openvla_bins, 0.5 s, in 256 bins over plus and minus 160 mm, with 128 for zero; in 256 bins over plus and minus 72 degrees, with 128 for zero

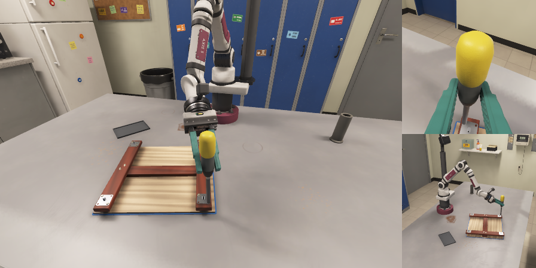R 16 71 409, 16 86 -48, -99 11 -12, 29. Camera 434, -2 -85 -52

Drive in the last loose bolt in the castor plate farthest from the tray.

128 128 128 128 128 128 0
